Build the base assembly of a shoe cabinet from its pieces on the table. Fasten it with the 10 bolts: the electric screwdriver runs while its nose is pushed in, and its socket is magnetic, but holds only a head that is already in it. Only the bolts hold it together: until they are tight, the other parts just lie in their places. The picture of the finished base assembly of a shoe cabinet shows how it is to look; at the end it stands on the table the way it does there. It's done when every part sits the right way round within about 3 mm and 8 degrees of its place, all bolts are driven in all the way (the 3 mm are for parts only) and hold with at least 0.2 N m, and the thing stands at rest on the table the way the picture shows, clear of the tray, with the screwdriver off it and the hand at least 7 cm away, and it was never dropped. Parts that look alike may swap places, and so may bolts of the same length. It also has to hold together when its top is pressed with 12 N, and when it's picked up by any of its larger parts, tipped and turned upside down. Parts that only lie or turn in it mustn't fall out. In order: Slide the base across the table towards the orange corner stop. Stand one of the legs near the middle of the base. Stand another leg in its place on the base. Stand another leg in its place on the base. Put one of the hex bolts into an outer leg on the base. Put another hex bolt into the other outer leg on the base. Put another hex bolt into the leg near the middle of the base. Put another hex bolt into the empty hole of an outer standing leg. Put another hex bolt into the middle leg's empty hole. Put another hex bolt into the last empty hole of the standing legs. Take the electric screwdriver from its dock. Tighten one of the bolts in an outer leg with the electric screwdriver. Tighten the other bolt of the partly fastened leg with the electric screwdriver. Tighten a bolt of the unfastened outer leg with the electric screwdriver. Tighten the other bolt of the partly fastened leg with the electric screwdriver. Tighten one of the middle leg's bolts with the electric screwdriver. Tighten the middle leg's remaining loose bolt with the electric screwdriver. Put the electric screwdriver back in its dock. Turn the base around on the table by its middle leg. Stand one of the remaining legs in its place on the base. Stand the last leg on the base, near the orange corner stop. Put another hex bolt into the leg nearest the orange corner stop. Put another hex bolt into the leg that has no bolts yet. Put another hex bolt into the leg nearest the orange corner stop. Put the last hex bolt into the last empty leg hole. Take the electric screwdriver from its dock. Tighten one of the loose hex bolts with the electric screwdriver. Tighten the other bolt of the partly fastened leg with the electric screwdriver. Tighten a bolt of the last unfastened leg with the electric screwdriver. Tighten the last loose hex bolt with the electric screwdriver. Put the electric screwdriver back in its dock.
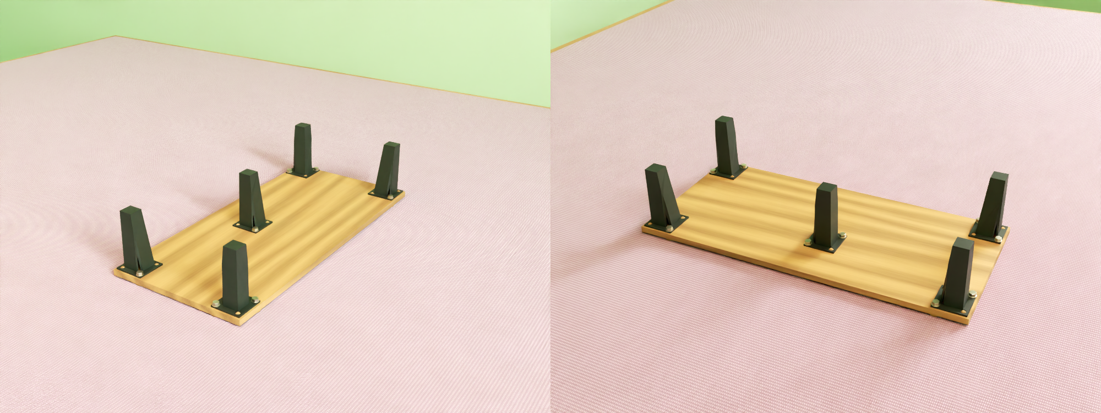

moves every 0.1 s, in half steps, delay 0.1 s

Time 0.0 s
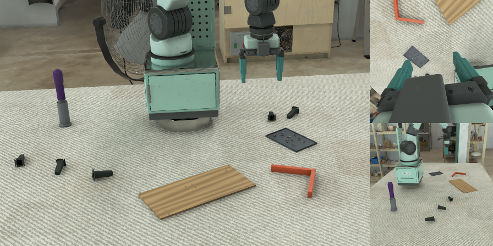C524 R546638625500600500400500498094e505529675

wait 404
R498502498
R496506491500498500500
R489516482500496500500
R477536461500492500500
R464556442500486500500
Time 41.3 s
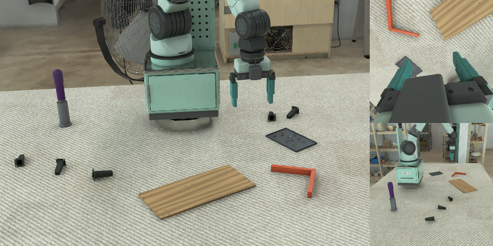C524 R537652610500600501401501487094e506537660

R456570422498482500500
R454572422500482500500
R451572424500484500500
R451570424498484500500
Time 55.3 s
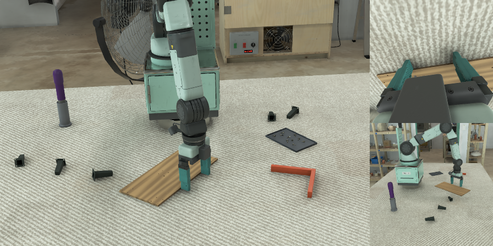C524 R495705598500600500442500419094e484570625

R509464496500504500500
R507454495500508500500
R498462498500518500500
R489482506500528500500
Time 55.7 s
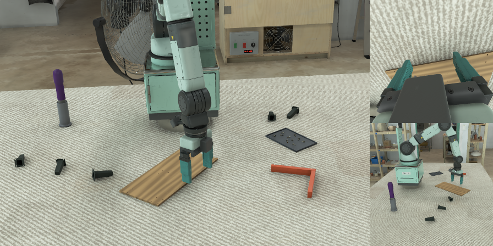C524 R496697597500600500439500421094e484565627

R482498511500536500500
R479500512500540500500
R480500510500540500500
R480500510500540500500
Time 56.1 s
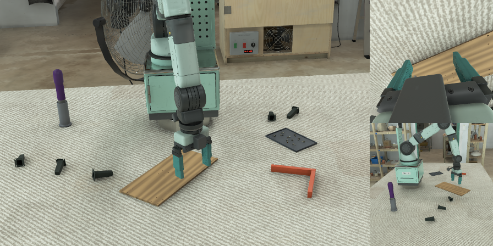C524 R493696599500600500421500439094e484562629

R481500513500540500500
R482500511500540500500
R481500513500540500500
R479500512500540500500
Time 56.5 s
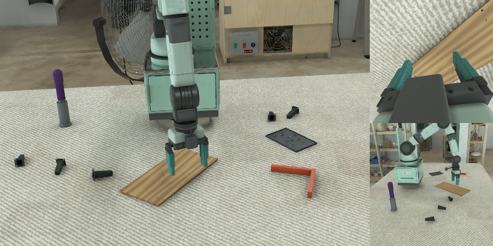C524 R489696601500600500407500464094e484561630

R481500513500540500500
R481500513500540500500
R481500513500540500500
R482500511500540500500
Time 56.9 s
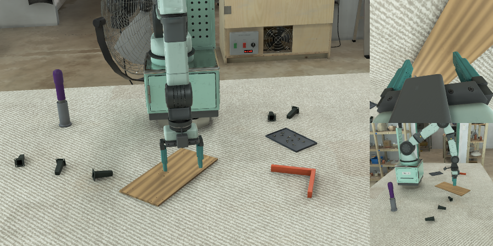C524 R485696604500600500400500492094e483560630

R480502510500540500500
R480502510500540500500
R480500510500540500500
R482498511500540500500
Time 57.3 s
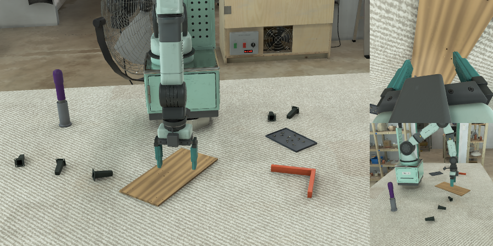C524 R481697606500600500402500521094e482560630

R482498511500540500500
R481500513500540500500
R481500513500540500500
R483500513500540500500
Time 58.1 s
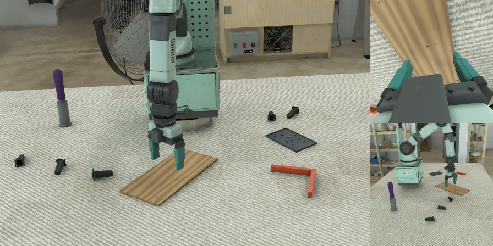C524 R473696611500600500429500571094e479559631

R481500513500540500500
R482500511500540500500
R482500511500540498500
R482500511500538498500
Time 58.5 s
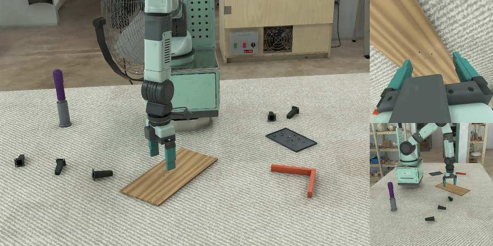C524 R469696613500600499453500588094e476558632

R482500511500540500500
R482500511502540500500
R479500512500540500500
R479500512500540500500
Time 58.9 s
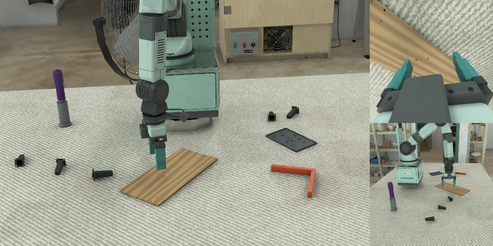C524 R465696616500600500479500598094e473558632

R482500511500540500500
R482500511500540500500
R481500513500540500500
R482500511500538500500
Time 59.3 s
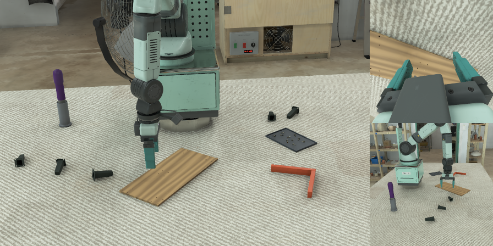C524 R461696618500600500508500600094e470558632

R482500511500540500500
R479500512500540500500
R481498513500540500500
R481500513500540500500
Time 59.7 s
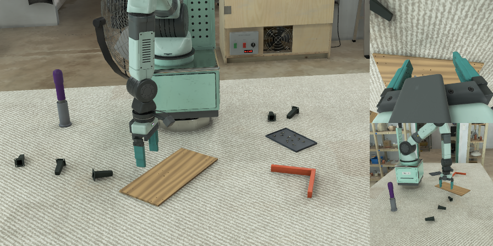C524 R458696621500600500535500593094e466557633

R486506510500536500500
R489516506500530500500
R498530502500520500500
R505540497
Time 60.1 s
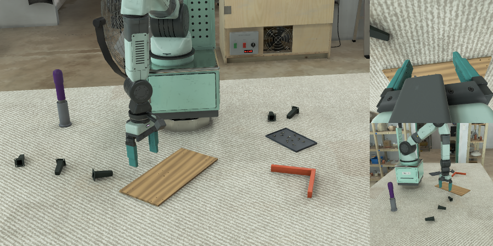C524 R455698622500600500557500582094e462558633

R507536495
R505526495500500500500
hold
hold
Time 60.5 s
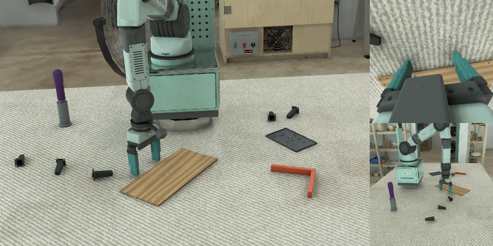C524 R456705622500600500558500581094e457565630

R500500500
hold
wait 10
R504500499
R509500496
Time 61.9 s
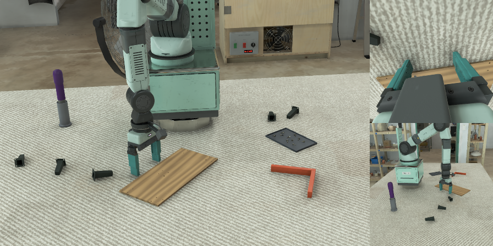C524 R456705622500600500558500581094e457565630

R511500494
R509500494
R510500492500498500500
R512500488500494500500
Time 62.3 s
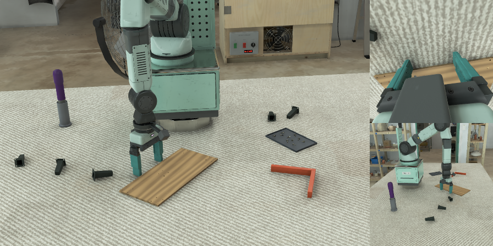C524 R458705620500600500558500581094e459565629

R517502483500490500500
R522502478500486500500
R530502473500482500500
R534502472500480500500
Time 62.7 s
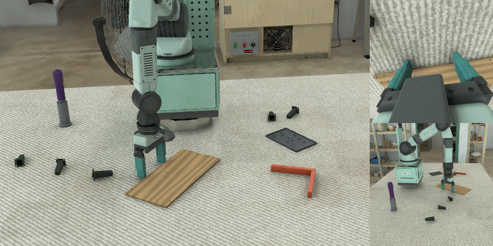C524 R462705617500600500552500585094e465565628

R534502470500480500500
R500502500500500500500
hold
hold
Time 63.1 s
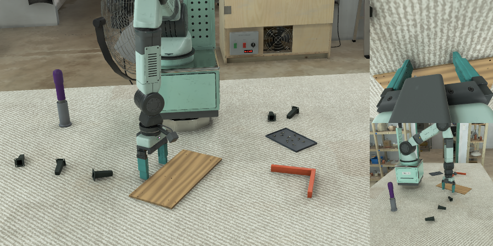C524 R463705616499600500550501586094e469566627

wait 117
R502500498
R505500495500498498500
R507500493500496498500
R512500492
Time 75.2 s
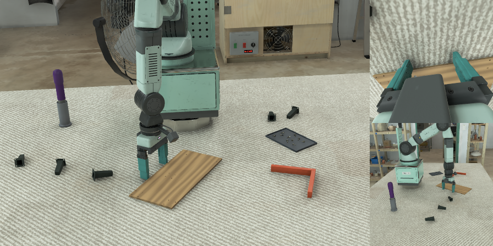C524 R463705616500600500550500587094e470566627

R514500492500496500500
R513500494
R513500494
R511500494500498500500
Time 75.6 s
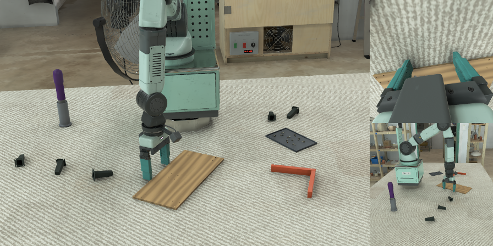C524 R465705614500600500548500588094e473566627

R512500492500496500500
R512500492
R514500492500496500500
R514500492
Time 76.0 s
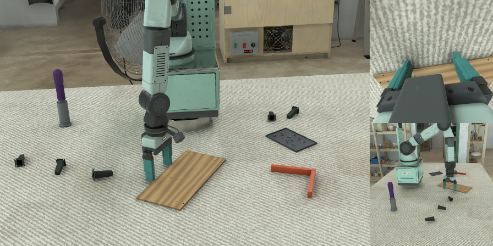C524 R467705613500600500547500588094e477566627

R511500494500496498500
R511500496
R511502494500496500500
R513502494
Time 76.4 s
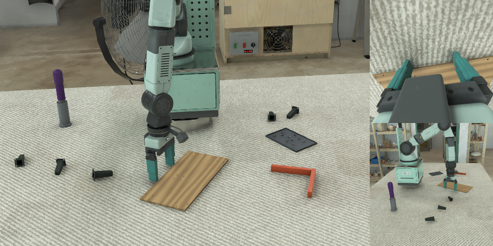C524 R469704612500600500545500589094e480566627

R513502494500496500500
R513502494
R513500494500496498500
R511500494
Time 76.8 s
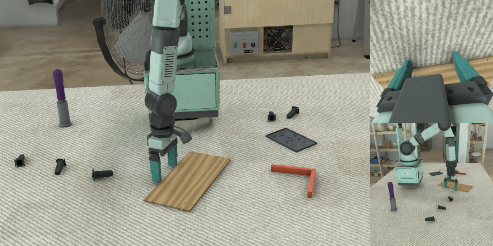C524 R472705611499600500543500590094e483566627

R512500492500496500500
R511502494
R511502494500496500500
R511500496
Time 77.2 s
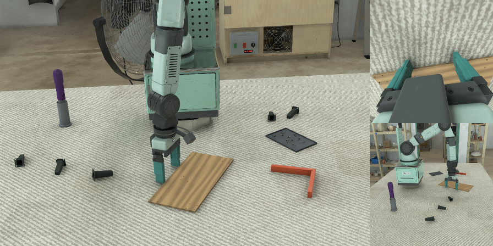C524 R474705610500600500541500591094e485567626

R511500496
R513500496500498500500
R511500496500496500500
R511502494
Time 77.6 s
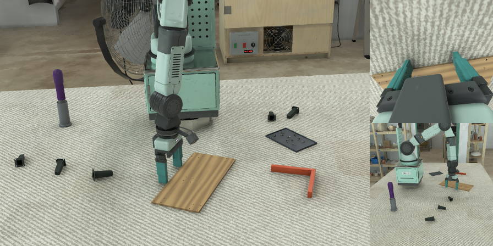C524 R476705609500600500540500592094e487567627

R511502494500496500500
R513502494
R513502496500498500500
R513502494
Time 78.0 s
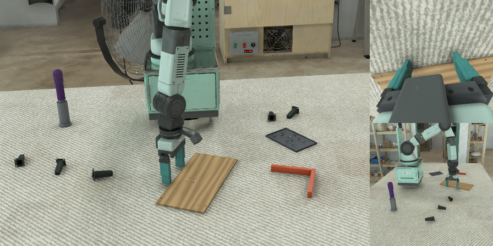C524 R478704608500600500538500593094e490567627

R513500494500496500500
R513502494
R513502496
R513502496500498500500
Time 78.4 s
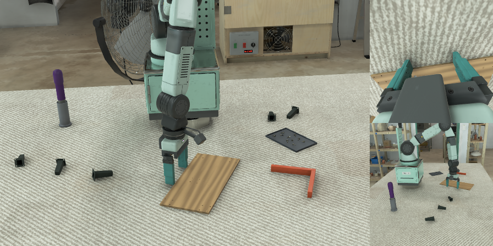C524 R481705607500600500536500593094e493568627

R513502496
R513502496
R511502496500498498500
R513502494
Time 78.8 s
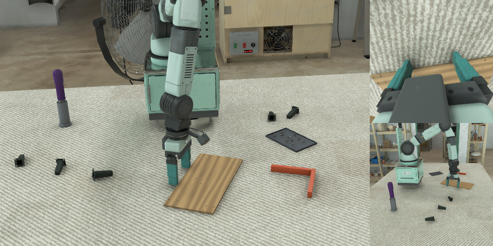C524 R483705606500600500535500594094e496568627

R513502494
R515502497
R513502496
R515502497
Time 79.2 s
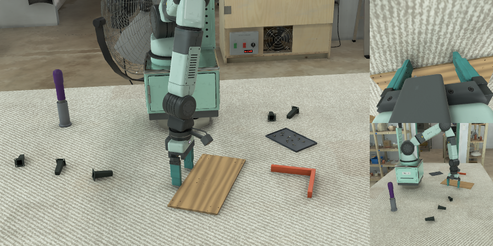C524 R485705605500600501535499594094e498569628

R513500496498502500500
R513500496
R513500496500502500500
R513500498500502500500
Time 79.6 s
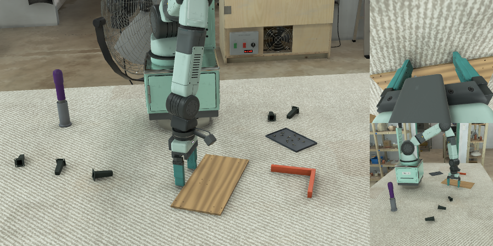C524 R488705605500600500535500594094e500569628

R513500498500502500500
R511500496500504500500
R513502496
R513502496500504500500
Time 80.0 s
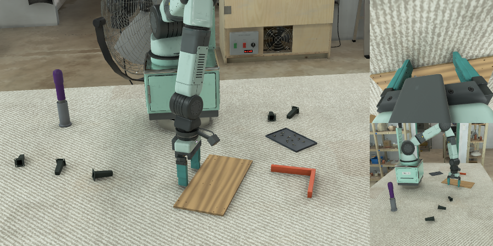C524 R490705604500600500537500593094e503569629

R513500498
R513500496498504500500
R513500496498504500500
R513502496500506500500
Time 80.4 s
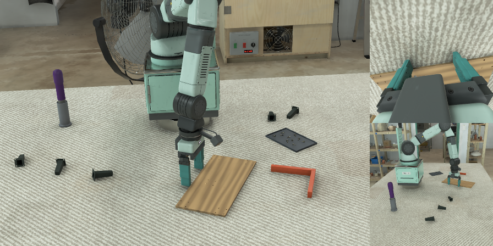C524 R493705604500600500539500592094e506569630

R513500496500506500500
R513500496500506500500
R513500496500506500500
R513502496500506500500
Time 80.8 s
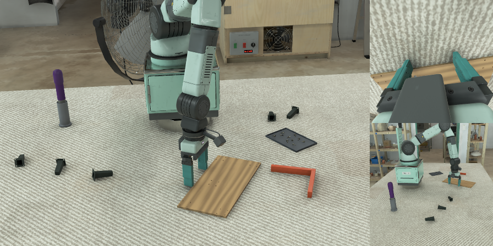C524 R495704603500600500542500591094e509570630

R513502496500506500500
R513502498500506500500
R513500498
R513500496500506500500
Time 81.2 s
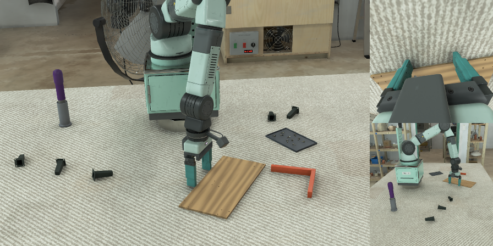C524 R498705603500600500546500589094e512571631

R513500496
hold
R502500498498502500500
hold
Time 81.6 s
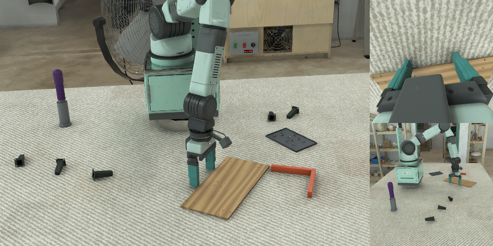C524 R500704602500600501548500588094e514571632

hold
hold
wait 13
R502500500
R504500499
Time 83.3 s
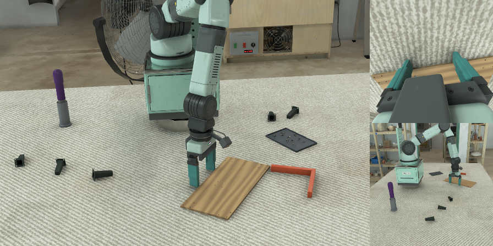C524 R500704602500600500549500587094e513571632

R505500497
R507502495
R509502494
R511502494
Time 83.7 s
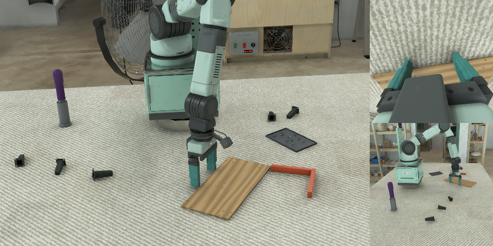C524 R501705601500600500549500587094e514571632

R511502494
hold
hold
R502500498
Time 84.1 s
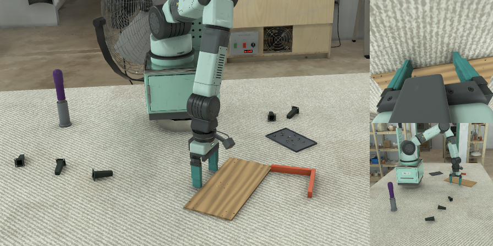C524 R502705601500600500548500587094e516572633

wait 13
R504500499
R507500497
hold
hold
hold
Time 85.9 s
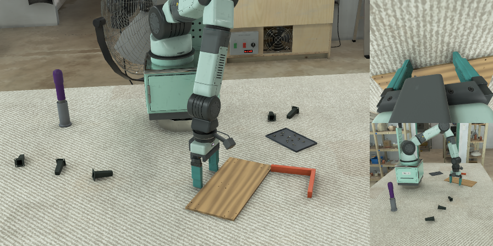C524 R502705600500600500548500588094e516572633

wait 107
R504498499
R502490500
R497476504
R487450506500500500500
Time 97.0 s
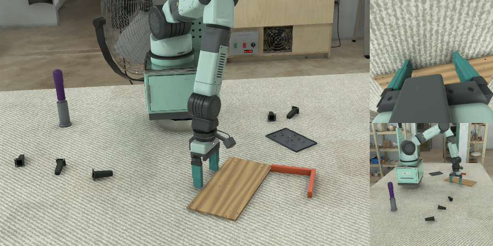C524 R502703600500600500548500587094e517572633

R471434505501496504500
R451440503502488513500
R430460503502482521460
R418482505503476527460
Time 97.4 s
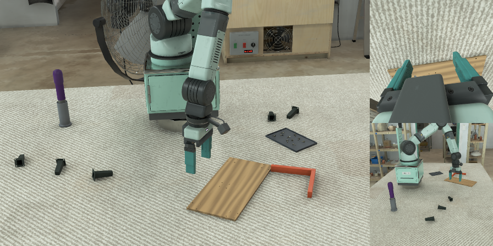C524 R495692601494600500544502590094e517564638

R414494504503474529460
R411502506502474531470
R411502508501474529500
R411500510501474529500
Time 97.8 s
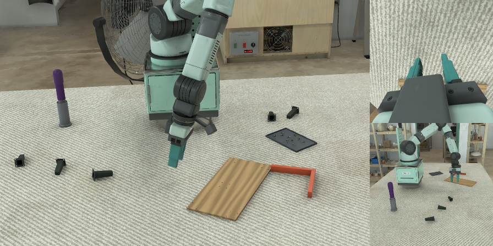C524 R478691602475597499526508596044e520565639

R411496508502474531500
R415498508502474531500
R415498506503474529500
R415496510501474529500
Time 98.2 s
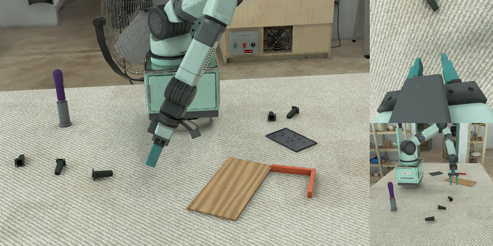C524 R460690604456590494506510599044e523570637

R417496511501474529500
R418496513501474529500
R416498513503474529500
R416496513503474529500
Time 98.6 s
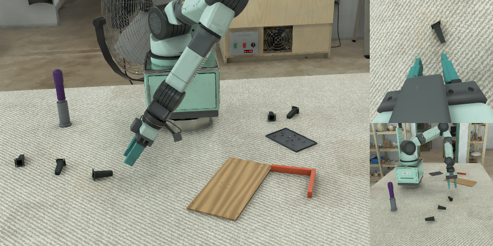C524 R442690606441579485485508599044e522576634

R416494515503476529500
R428496513501478527500
R443506512500482522500
R464520509500488512500
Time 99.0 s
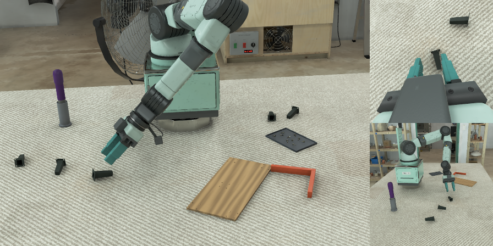C524 R426689609430567475468501595044e521586629

R483528505499494506500
R496526501500498502500
R500518500
hold
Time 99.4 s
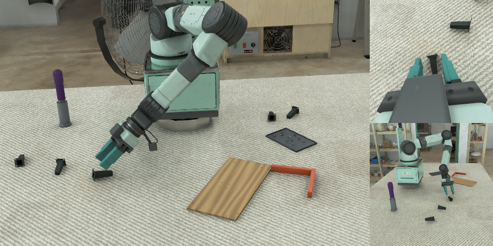C524 R423694610428564473464500593044e519595626

hold
hold
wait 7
R500510500
R502524502
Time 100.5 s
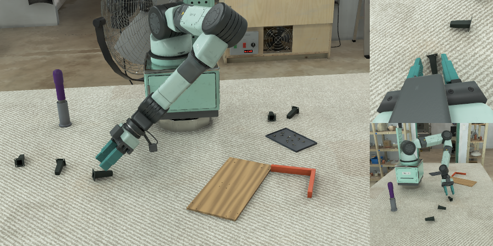C524 R423694610428564473464500593044e519596626

R501534504500500500490
R502534502
R500528500500500500486
R500518500
